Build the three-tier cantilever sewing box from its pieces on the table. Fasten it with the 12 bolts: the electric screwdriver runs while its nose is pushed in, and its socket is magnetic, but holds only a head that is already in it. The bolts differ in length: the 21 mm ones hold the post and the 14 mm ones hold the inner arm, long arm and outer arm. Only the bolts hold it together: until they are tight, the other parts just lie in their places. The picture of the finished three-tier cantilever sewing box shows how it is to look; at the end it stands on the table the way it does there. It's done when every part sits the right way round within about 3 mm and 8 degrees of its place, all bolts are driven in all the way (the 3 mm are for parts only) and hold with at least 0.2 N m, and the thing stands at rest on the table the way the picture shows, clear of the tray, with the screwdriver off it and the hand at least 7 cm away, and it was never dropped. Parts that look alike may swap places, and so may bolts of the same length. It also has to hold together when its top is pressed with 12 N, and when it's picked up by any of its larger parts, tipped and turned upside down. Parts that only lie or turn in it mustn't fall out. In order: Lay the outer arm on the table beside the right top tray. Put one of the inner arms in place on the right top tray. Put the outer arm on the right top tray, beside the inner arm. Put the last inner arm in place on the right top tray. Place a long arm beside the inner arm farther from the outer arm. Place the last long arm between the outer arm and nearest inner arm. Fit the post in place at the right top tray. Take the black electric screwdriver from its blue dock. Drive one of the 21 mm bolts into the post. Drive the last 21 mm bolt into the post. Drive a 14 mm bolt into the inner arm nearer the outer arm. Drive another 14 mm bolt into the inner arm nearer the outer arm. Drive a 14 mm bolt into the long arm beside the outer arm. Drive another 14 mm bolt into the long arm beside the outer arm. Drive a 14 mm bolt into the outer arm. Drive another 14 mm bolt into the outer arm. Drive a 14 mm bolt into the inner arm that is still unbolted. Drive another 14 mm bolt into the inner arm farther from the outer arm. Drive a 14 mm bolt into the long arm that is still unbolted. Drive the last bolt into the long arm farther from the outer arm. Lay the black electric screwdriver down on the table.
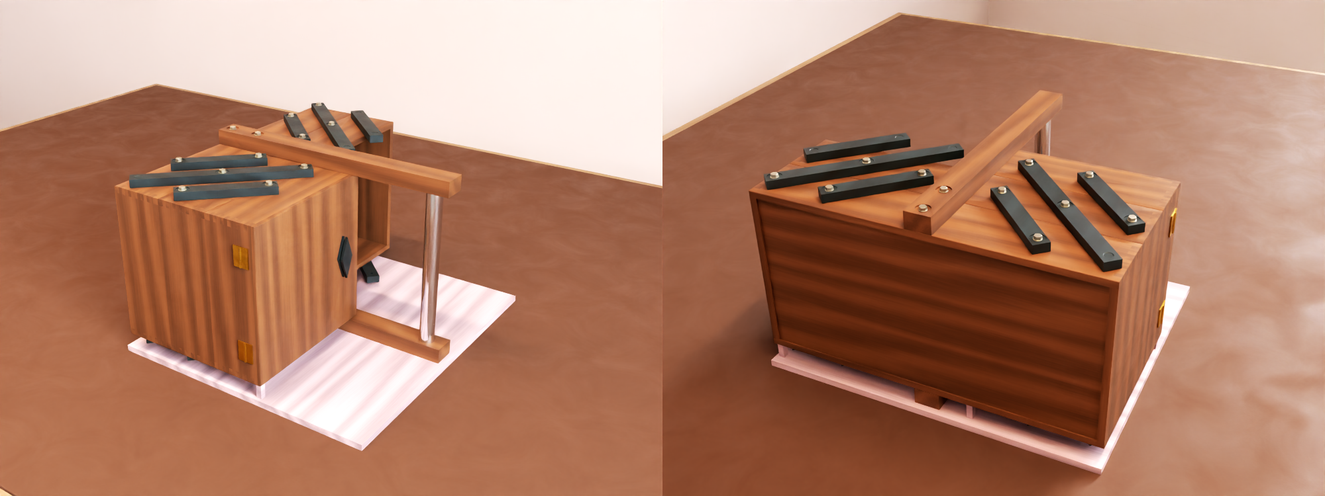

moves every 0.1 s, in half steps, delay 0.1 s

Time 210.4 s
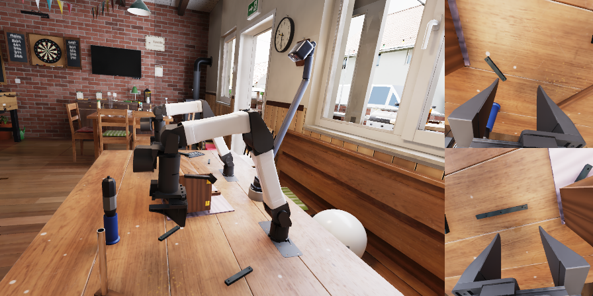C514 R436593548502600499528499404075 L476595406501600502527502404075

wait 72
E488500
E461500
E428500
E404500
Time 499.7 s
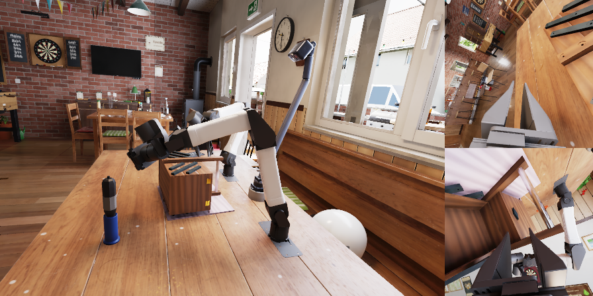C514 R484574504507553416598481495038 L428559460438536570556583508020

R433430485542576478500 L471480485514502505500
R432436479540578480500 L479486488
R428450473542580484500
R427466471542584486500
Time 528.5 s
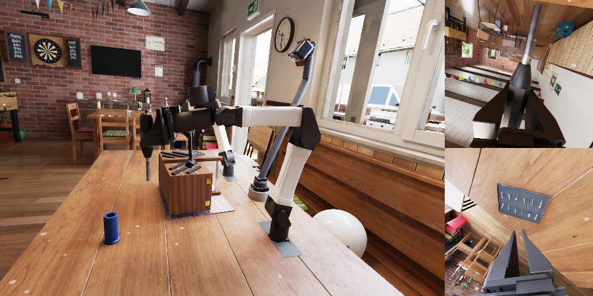C514 R453590664493590543470539413014 L447540411403523490510503401035

R507502573514506499500 L633422501498488520500
R506500557512506499500 L619422500498490522500
R503500547 L597426498498490524500
L575436497498492524500
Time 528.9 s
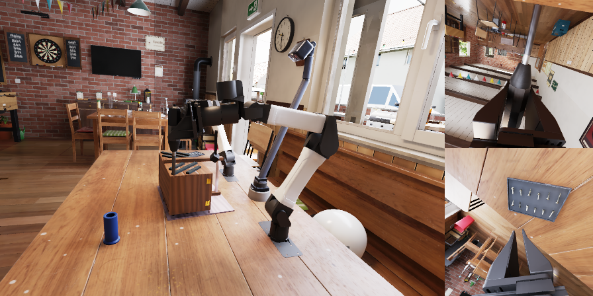C514 R455590671495588546467542416014 L465534413403520488513502401035

L555446495
L541456496498494520500
L527458493
L517456494
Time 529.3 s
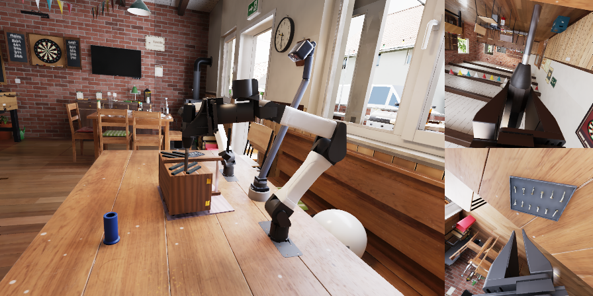C514 R455590672495588547467543416014 L472533413403519487514502401035

hold
hold
hold
hold
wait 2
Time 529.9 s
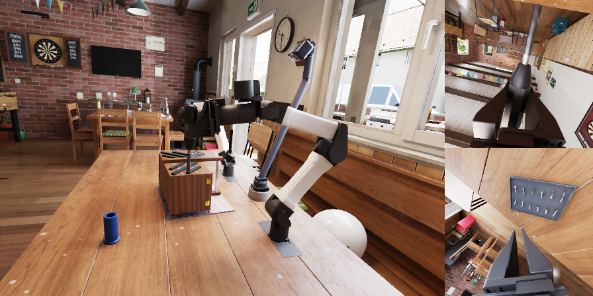C514 R455590672495588547467543416014 L473534413403520486514502401035

hold
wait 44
R498502520504500498503
R492514499494504503500
R481534468475512508495
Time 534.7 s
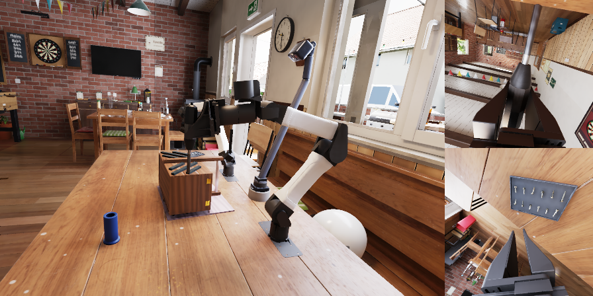C514 R455590672495588547466543416017 L473534413403520486514502401035

R468556439457522512500
R456576413438534516500
R454590399428542513500
R454596393423546508500
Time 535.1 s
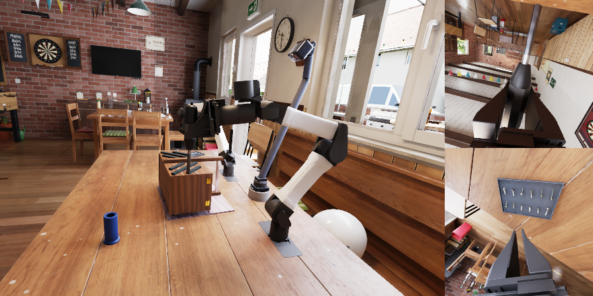C514 R450596667493594533456527414012 L473534413403520486514502401035

R460594396427542505500
R465586408438536500500
R475564429458526500500
R480534456478516504500
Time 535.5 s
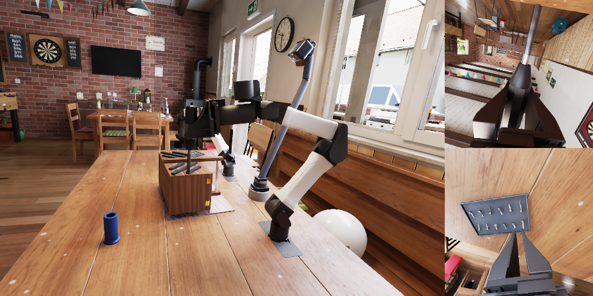C514 R446608657495600507443503418012 L473534413403520486514502401035

R482514476493508507500
R487510487
R491512491
R488500495
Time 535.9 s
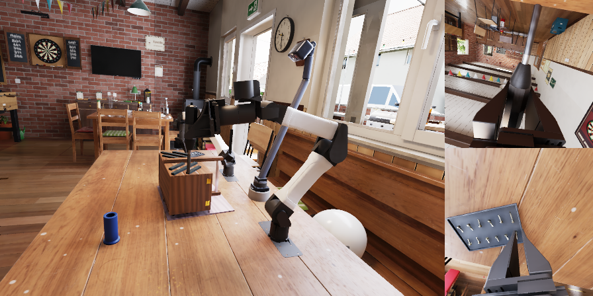C514 R446613654496600502440499420012 L473534413403520486514502401035

R484488500505502509500
hold
hold
hold
hold
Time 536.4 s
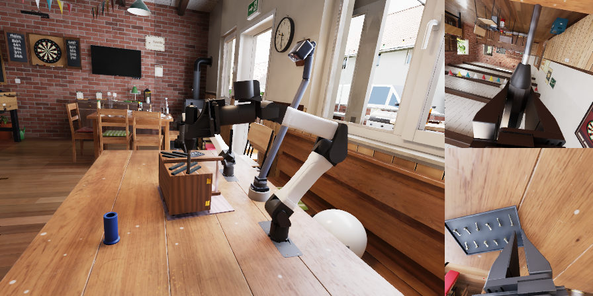C514 R445614654495600503440499420012 L473534413403520486514502401035

hold
hold
hold
hold
hold
hold
hold
R488480499
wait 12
R488500499500500504500
R490526499496500502500
R492538499492500499500
R494544497
R494548497490500497500
R494546499
R494536501
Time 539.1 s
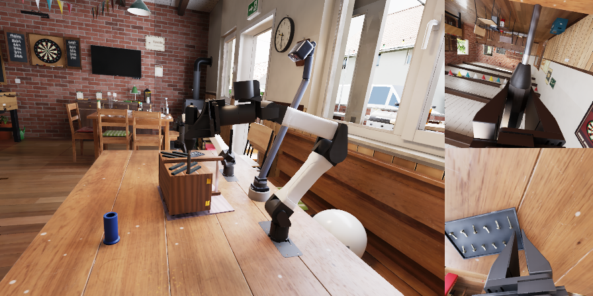C514 R446617653497600500440498420012 L473534413403520486514502401035

R492530501496500500497
hold
hold
R492528501
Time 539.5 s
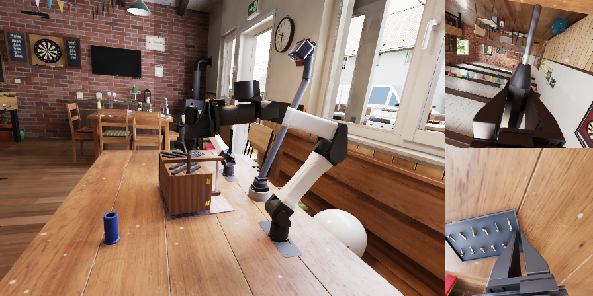C514 R446617653497600500440498420008 L473534413403520486514502401035

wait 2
R492528501496500502503
R492528501496500502503
R494528501496500500495
hold
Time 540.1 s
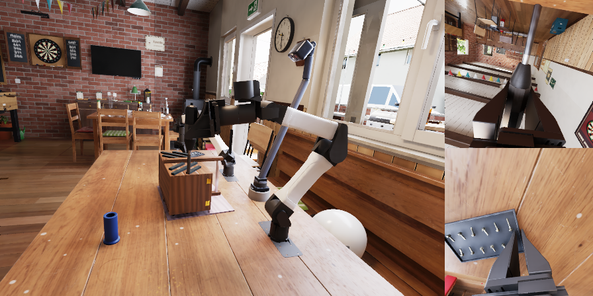C514 R445617653497600499440497420003 L473534413403520486514502401035

R494528503498500500495
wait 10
R496526504498498500500
R500506504504488500500
R504484504510476503500
R508478503510466503500
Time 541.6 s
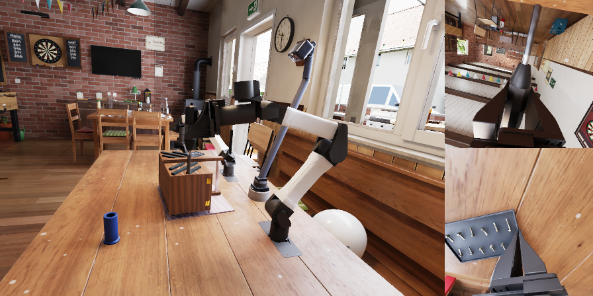C514 R445617653496600499441497420002 L473534413403520486515502401035

R514478501510458503500
R518480498510450501500
R520480498510446499500
R520482498510444499500
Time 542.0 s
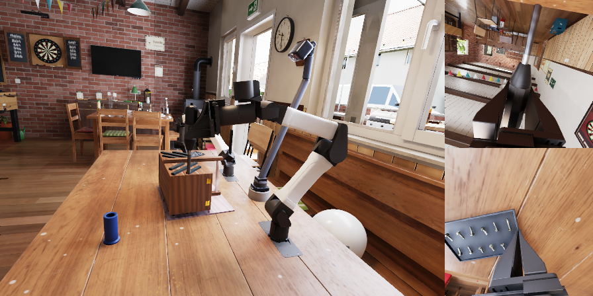C514 R446617652495600500447498415002 L473534413403520486515502401035

R520482500510442499500
R520482500508440497500
R520482502508438497500
R522482504508438497500
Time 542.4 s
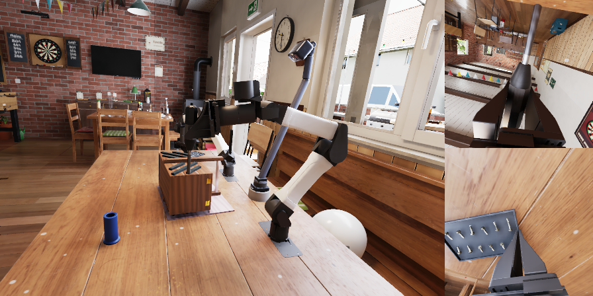C514 R449617651495600501460499408002 L473534413403520486515502401035

R522480504510438497500
R520480506510436499500
R519480508510436499500
R523480512510438499500
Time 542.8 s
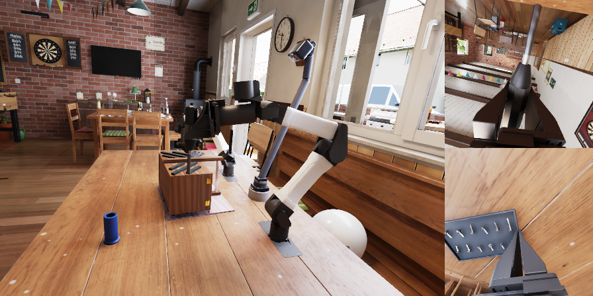C514 R452617650497600501475500403002 L473534413403520486515502401035

R522480516510440499500
R522480516510440499500
R520480516510442501500
R518480518510442501500
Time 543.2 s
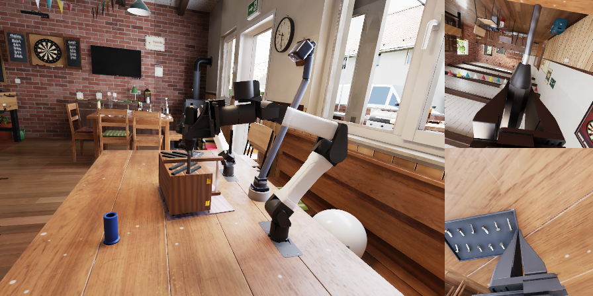C514 R456617650499600501491501400002 L473534413403520486515502401035

R516480518508440501500
R514480518508440503500
R510480517508442503500
R510480517510442503500
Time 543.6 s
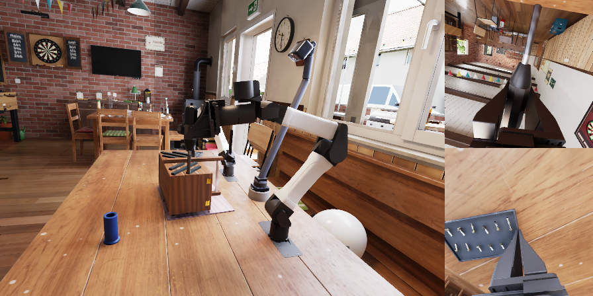C514 R460617650500600501506501400002 L473534413403520486515502401035

R508480517510442503500
R506480517510444503500
R504480517508448505500
R500480516508452505500
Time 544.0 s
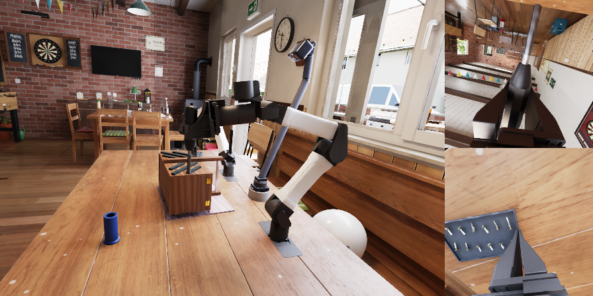C514 R463617650501600502521502402002 L473534413403520486515502401035

R498480516506458505500
hold
hold
hold
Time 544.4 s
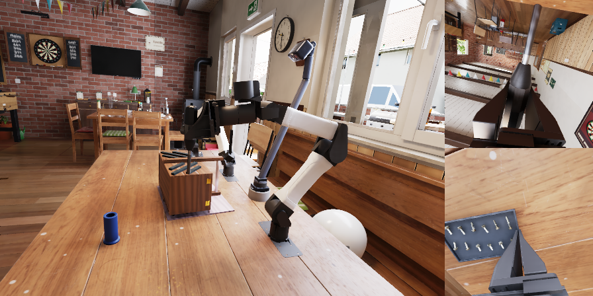C514 R465617651501600502529502404002 L473534413403520486515502401035

R487480509507476507500
hold
hold
hold
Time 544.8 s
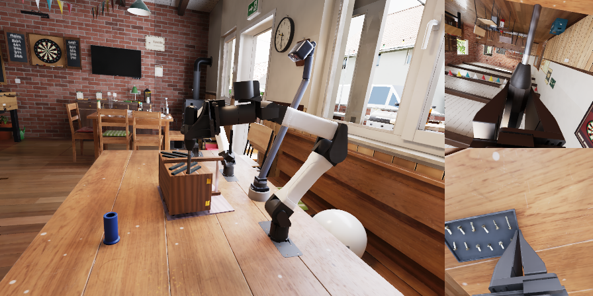C514 R465617651501600502531502405002 L473534413403520486515502401035

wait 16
R485482509505482507500
R491488505504490504500
R498494504502500500500
R500496502500502500500
hold
hold
hold
hold
hold
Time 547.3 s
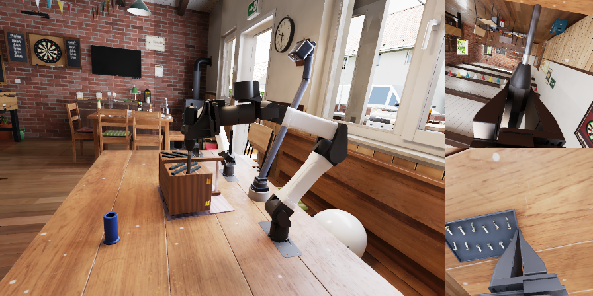C514 R465617651502600502529502404002 L473535413403520486515502401035

hold
hold
hold
L503442494
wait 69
R496496502502498500515
R496496502502498500509
hold
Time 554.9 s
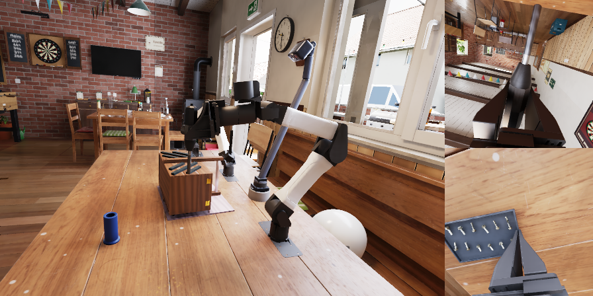C514 R465617651502600502529501404013 L473535413403520486515502401035

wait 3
R497488508
R497464506504502502500
R493446505504506504500
R477446506501512508500
R459454512501518512500
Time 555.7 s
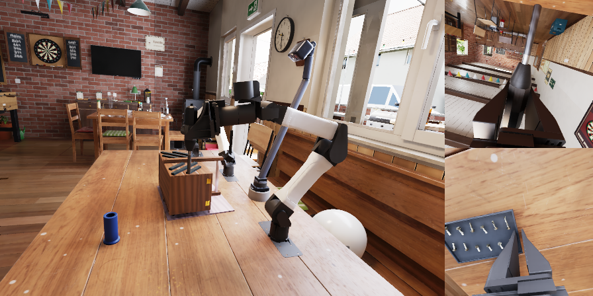C514 R465616651502600501529500404011 L473535413403520486515502401035

R441466524506522521500
R439488526506522521510
R460522514
R480548500495510506500
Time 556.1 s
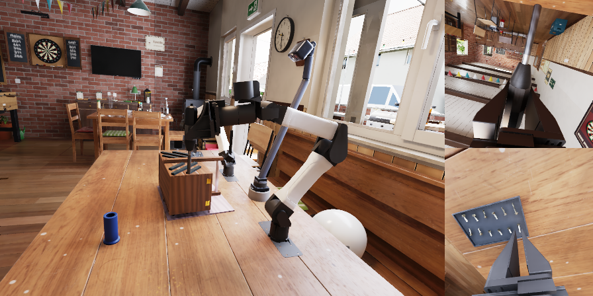C514 R459609655494600506522507403021 L473535413403520486515502401035

R488556495494506501500
R493552491
hold
R497536490
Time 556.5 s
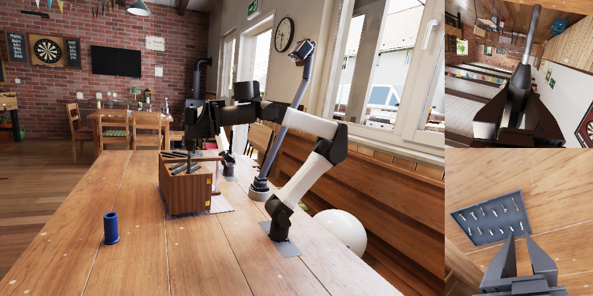C514 R458613655493600506519507402021 L473535413403520486515502401035

hold
hold
hold
hold
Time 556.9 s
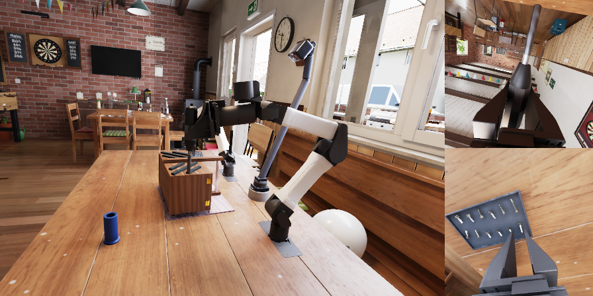C514 R458614655493600506519507402021 L473535413403520486515502401034

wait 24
R497522492496502498489
R497518492
R495516493
R497522492494502495500
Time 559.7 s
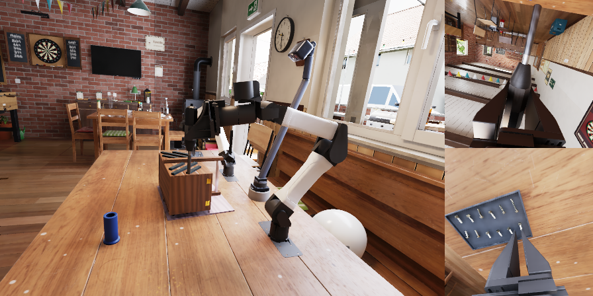C514 R458614655493600506519507402010 L473535413403520486515502401034

R499530492493502493500
R501534490
R501534490493502493500
R499528492
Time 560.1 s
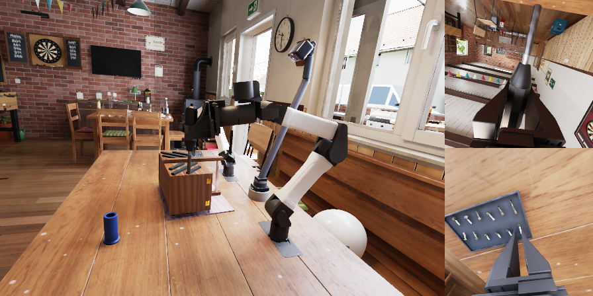C514 R458616655495600504519505402010 L473535413403520486515502401034

R499524492494502495500
hold
hold
hold
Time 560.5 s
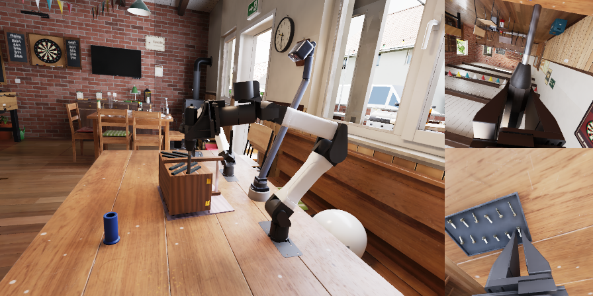C514 R459617654495600503518504402010 L473535413403521486515502401034

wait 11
R497520494494502495503
hold
R497520492494502495494
hold
hold
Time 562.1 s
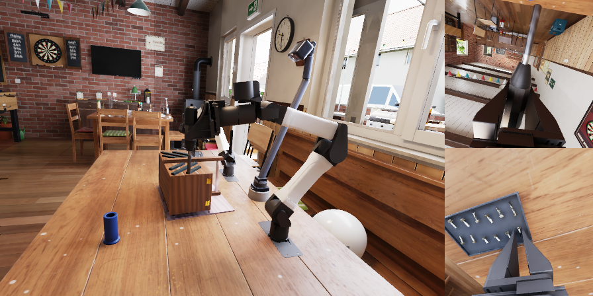C514 R459617654496600503518503402004 L473535413403521486515502401034

hold
R496520496496502498495
hold
hold
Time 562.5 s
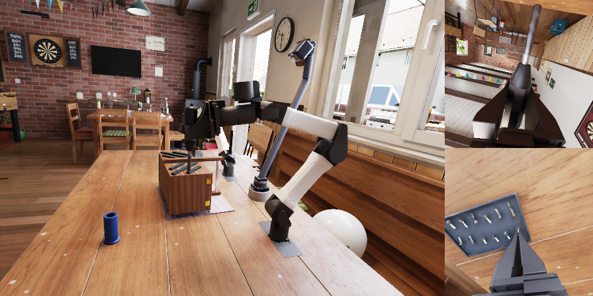C514 R459617654496600503518503402001 L473535413403521486515502401034

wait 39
R496516496 L502438498
R496486496498502500500 L500426518495508530500
R494446495502504504500 L499410548490524537500
R486422477497508506500 L504394581488540543500
R477408451493514509500 L509378613485556551500
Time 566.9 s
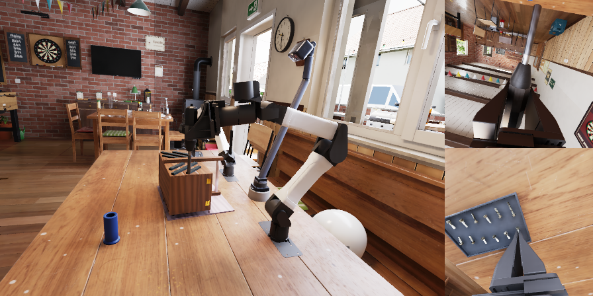C514 R459616654496600502518503402001 L473535414403520488513502401034

R469410410485520509500 L519366635484566557500
R467422368475524506500 L526358643486570561500
R466434342469526505500 L538358644486572563500
R469444332466528503500 L546358643487572565500
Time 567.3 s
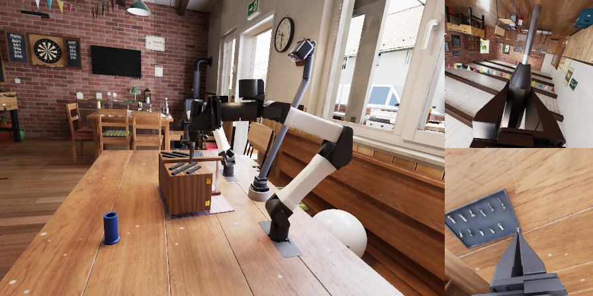C514 R455608645494600498512498401001 L475528431402510514486499401034

R475448329464530500500 L558348641489572567500
R481450327464532498500 L571336638491570571500
R483448329464534496500 L575342634491570571500
R483446327466534497500 L573350632493568570500
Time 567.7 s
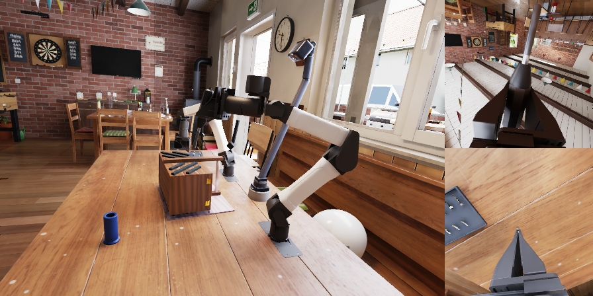C514 R450602624493599485504485401001 L480519450410498544456493410034

R485446332466534497500 L573356618495562566500
R486444334466534495500 L570362600498554564500
R490444338467534493500 L563370577500544558500
R492442340465534490500 L555378556503532555500
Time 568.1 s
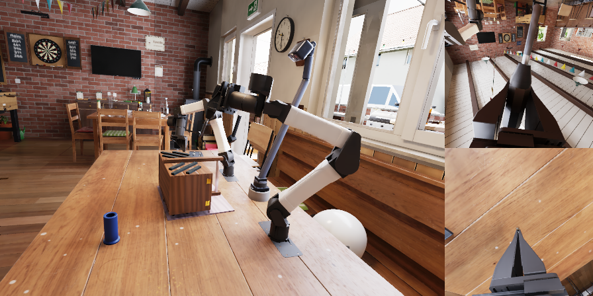C514 R446596603491596473493473404001 L487513467428489568433485427034

R496444341465534488500 L547386537505524551500
R500444339465534488500 L540392526507516547500
R504442342463534486500 L533396515
R506440344463532484500
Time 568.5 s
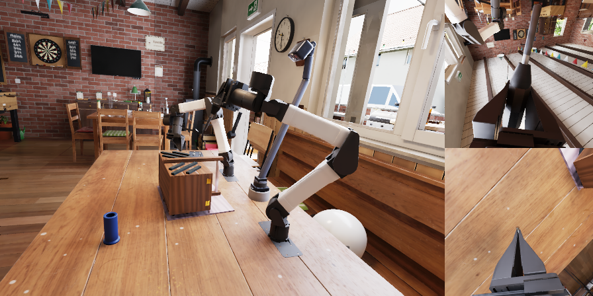C514 R444591583491592462482461410001 L491510473437486576426480436034

R501436347463532486500
R497436349463530486500 L520404496510502537500
R503434348463528484500
R509432348464526482500
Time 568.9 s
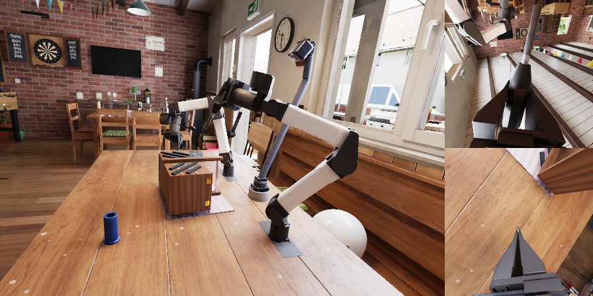C514 R444584563491587451471451418001 L492510474439485578425479437034

R515432351464524478500 L521406494
R521432353462524476500
R524430356463522472500
R528430356463520468500
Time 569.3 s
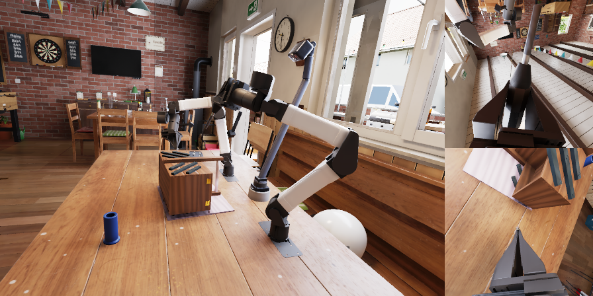C514 R446576544495580440461443427001 L492510474439485578425479437034

R532428359463516466500
R538428361463514464500
R542420363465510464500
R544410364465508464500
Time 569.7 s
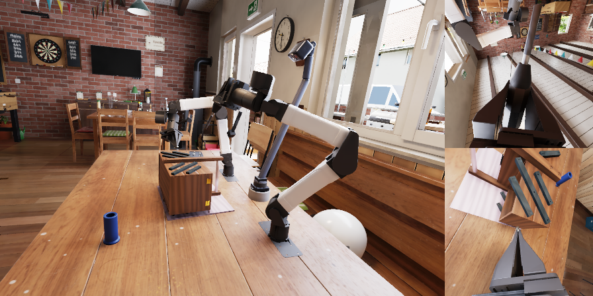C514 R450569525504571430450441437001 L492510474439485578425479437034

R548414366468506461500
R547422368470502455500
R551424372473500453500
R557422375475496451500
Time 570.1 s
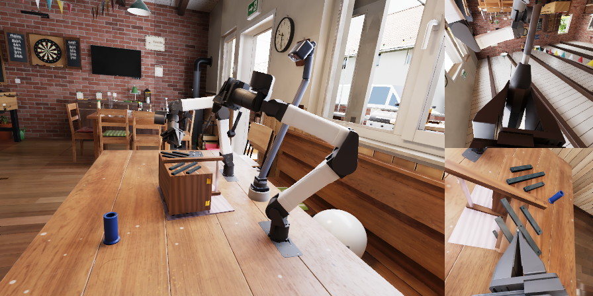C514 R458562507516562423440445443001 L492510474439485578425479437034

R562422378477494451500
R568422382481490450500
R573424389483486452500
R577426395486484454500
